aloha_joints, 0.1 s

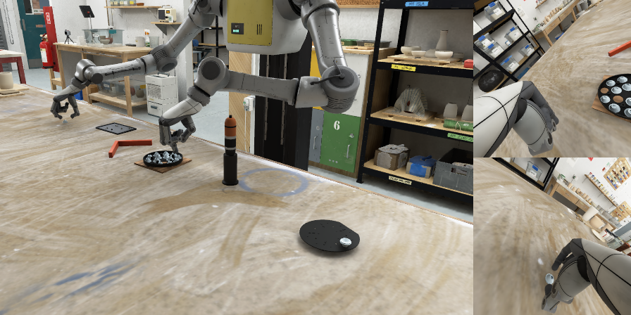R joints 1 49 1 80 34 -49 25, 531 -697 22, 1 -1 -100, 90 -45 2, 18, tips 16 27 122, 18 75 123, 6 47 80, -11 44 71. L joints 29 42 -47 113 28 -67 37, 609 162 104, 0 0 -100, -91 42 0, 0, tips 22 -48 87, 19 -51 134, 7 -48 80, -11 -43 71. Torso joints 782. Base. Camera 1237 966 457, -69 -63 -35, -68 74 1
[0.508, 0.728, -0.824, 1.971, 0.491, -1.162, 0.651, 0.00, 0.022, -0.048, 0.087, 0.019, -0.051, 0.134, 0.007, -0.048, 0.080, -0.011, -0.043, 0.071, 0.022, 0.856, 0.010, 1.389, 0.597, -0.861, 0.429, 0.17, 0.016, 0.027, 0.122, 0.018, 0.075, 0.123, 0.006, 0.047, 0.080, -0.011, 0.044, 0.071, 0.782, 0.000, 0.000, 0.000]

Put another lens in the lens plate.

[0.508, 0.729, -0.824, 1.971, 0.491, -1.162, 0.651, 0.00, 0.022, -0.048, 0.087, 0.018, -0.052, 0.135, 0.007, -0.047, 0.080, -0.010, -0.043, 0.071, 0.045, 0.851, -0.002, 1.333, 0.609, -0.829, 0.403, 0.17, 0.016, 0.027, 0.122, 0.018, 0.075, 0.123, 0.006, 0.048, 0.080, -0.011, 0.044, 0.071, 0.782, 0.000, 0.000, 0.000]
